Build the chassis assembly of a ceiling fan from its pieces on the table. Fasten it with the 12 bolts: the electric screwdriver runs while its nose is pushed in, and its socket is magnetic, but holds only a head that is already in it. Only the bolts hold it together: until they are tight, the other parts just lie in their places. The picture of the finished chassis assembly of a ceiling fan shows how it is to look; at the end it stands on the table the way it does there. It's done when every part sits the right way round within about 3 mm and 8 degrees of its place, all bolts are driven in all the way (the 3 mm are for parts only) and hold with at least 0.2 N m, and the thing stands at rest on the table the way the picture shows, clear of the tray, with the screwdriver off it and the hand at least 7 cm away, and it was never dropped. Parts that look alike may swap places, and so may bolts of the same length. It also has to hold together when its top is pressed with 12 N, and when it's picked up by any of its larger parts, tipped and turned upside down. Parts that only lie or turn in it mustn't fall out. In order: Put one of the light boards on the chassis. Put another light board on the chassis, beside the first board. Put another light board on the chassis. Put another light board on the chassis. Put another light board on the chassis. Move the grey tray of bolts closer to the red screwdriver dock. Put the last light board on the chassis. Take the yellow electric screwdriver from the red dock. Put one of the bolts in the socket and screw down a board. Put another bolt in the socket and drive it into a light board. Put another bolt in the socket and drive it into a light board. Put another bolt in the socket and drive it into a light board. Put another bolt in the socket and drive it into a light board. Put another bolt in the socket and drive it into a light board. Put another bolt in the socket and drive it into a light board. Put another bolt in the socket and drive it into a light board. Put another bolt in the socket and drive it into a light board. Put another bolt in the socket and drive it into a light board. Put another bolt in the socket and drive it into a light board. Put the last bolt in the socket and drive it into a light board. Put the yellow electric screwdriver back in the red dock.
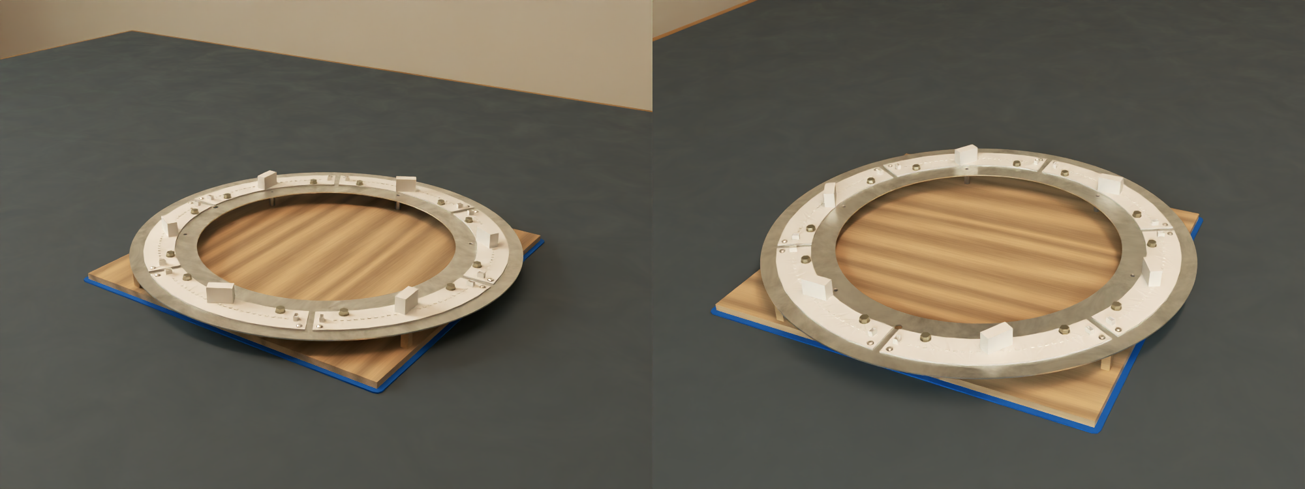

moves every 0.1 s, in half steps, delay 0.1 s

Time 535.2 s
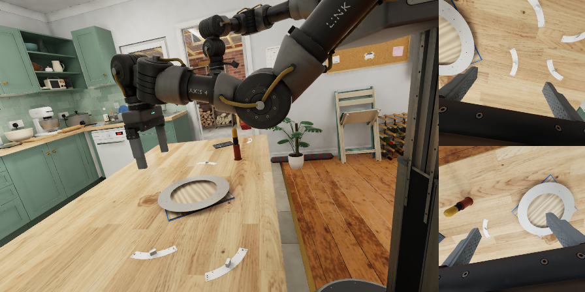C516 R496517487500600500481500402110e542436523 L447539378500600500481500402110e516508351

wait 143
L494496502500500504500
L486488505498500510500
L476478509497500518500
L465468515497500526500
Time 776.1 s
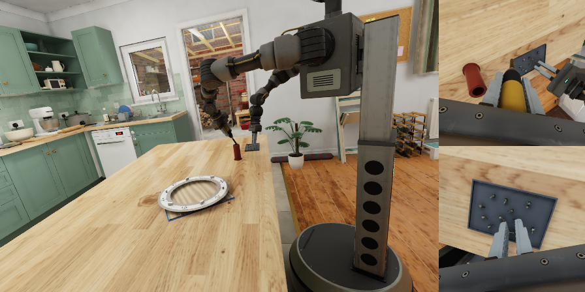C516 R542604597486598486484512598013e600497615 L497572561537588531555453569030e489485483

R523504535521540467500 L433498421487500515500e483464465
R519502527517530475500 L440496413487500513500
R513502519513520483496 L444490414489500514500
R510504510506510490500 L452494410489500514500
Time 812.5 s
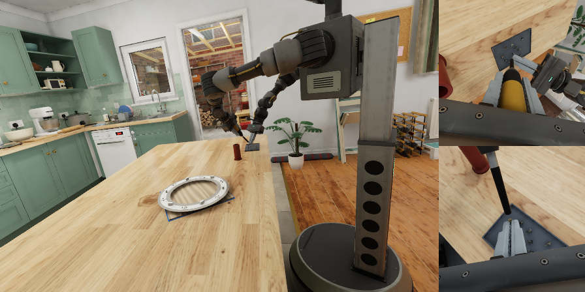C516 R534599584452579461436499577002e614503623 L517574570550576542546436561030e490498482

hold
hold
hold
hold
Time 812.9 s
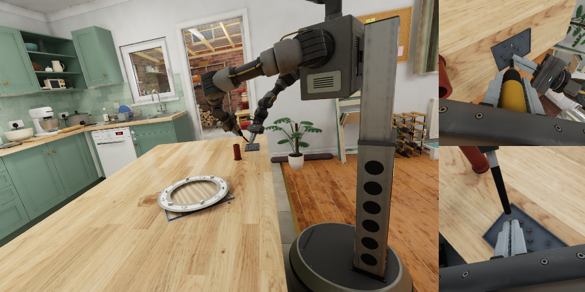C516 R534599584452579461436499577002e614503623 L517574570550576542546436561030e490498482

R500500500
hold
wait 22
L502500500500500498500
L504502500
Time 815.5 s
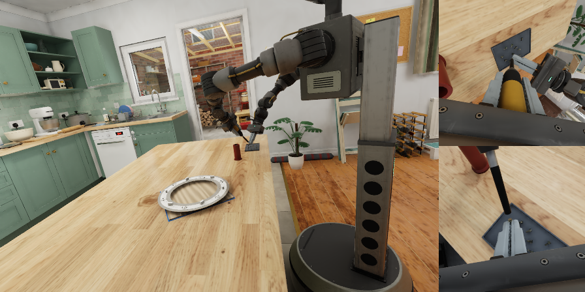C516 R534599584452579461436499577002e614503623 L517574570550576542546436561030e490498482

L506504502
L506506502
L506506502
L504504504
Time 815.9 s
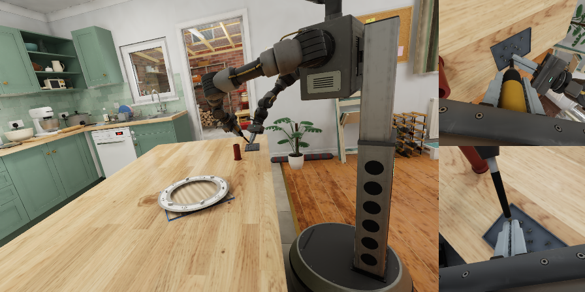C516 R534599584452579461436499577002e614503623 L518575571551576541546436561030e491499483

L502502502
L502500500
L504500500
L504502502
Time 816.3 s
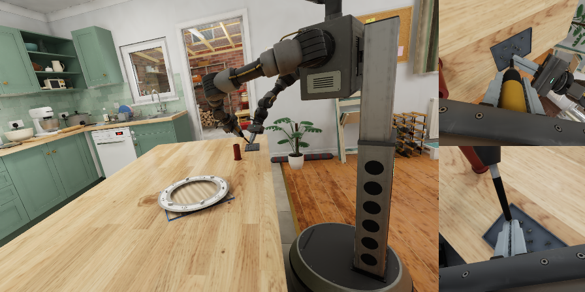C516 R534599584452579461436499577002e614503623 L519576571551576541546436561030e491500483

L506504502
L506506502
L506506504
L506506504
